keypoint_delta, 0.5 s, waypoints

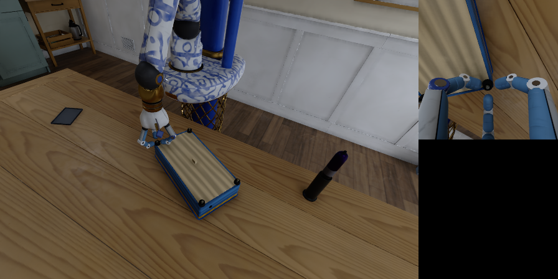R -138 503 508, 0 100 0, -99 0 15, 27, tips 0 -21 132, 19 10 132, -19 11 133. Base. Camera 577, 6 68 73, 100 -9 0

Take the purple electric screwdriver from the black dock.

R500471499496500501505500500t500500500i500500500m500500500 B500500500
